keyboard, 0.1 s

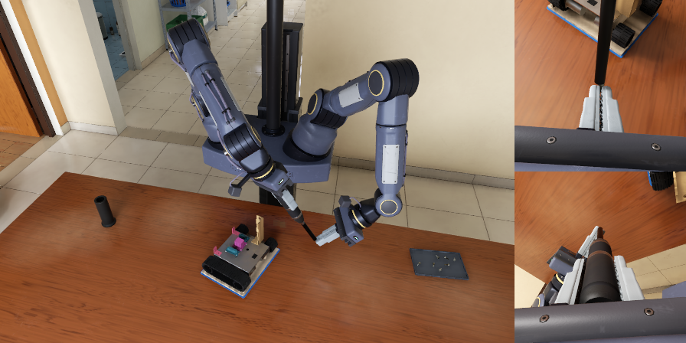R 70 672 709, 50 87 1, -55 31 77, 32. L 172 826 713, -73 68 -1, -2 -1 100, 1. Base. Camera 915, -1 62 78, 100 1 0

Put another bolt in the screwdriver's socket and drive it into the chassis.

R> x32 L> d1 f1 x1
